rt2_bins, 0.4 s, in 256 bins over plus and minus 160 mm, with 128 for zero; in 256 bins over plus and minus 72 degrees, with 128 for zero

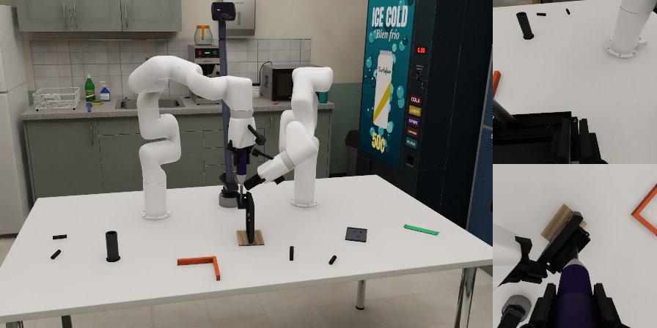R 387 -30 323, 0 1 -100, 53 -85 0, 35. L 318 20 202, -16 -82 -55, -98 19 0, 8. Camera 1999 -380 785, -94 21 -28, 22 98 0

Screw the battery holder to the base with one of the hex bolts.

0 128 128 124 128 128 128 255 127 128 121 128 128 128 229
